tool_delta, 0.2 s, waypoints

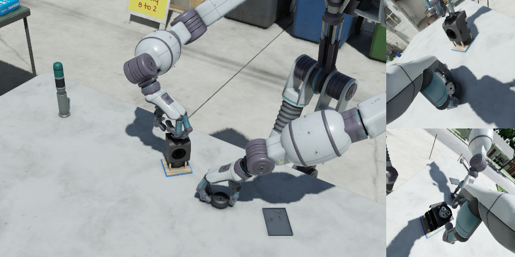R -23 960 1254, -1 100 0, 83 1 -56, 30, tips 24 23 137, 24 93 137, 8 55 93. L 146 1088 1086, 4 100 0, 96 -4 -28, 55, tips 21 -19 154, 34 -94 155, 9 -94 154. Base. Camera 1112, 3 60 80, 100 -5 0

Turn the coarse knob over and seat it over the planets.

R496489496500500511509t496494509i498506509m500500500 L500500500500500500485t501490499i499504500m500504499 B500500500
